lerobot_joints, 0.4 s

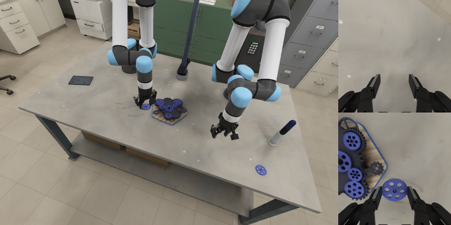R joints 23 13 116 129 90 -30, 473 -102 91, 1 0 -100, 79 -61 1, 55. L joints -8 7 124 131 90 24, 523 348 91, 0 0 -100, 52 -85 0, 61. Camera 1088 195 796, -65 -16 -75, -32 95 7
{"right_j1.pos": 22.8, "right_j2.pos": 13.3, "right_j3.pos": 115.5, "right_j4.pos": 128.9, "right_j5.pos": 90.1, "right_j6.pos": -29.8, "right_grip.pos": 64, "left_j1.pos": -7.9, "left_j2.pos": 6.7, "left_j3.pos": 123.9, "left_j4.pos": 130.8, "left_j5.pos": 89.8, "left_j6.pos": 23.5, "left_grip.pos": 72}

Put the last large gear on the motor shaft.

{"right_j1.pos": 30.6, "right_j2.pos": 17.2, "right_j3.pos": 110.3, "right_j4.pos": 127.5, "right_j5.pos": 89.9, "right_j6.pos": -38.0, "right_grip.pos": 57, "left_j1.pos": -17.3, "left_j2.pos": 10.1, "left_j3.pos": 119.8, "left_j4.pos": 130.1, "left_j5.pos": 90.0, "left_j6.pos": 21.3, "left_grip.pos": 72}
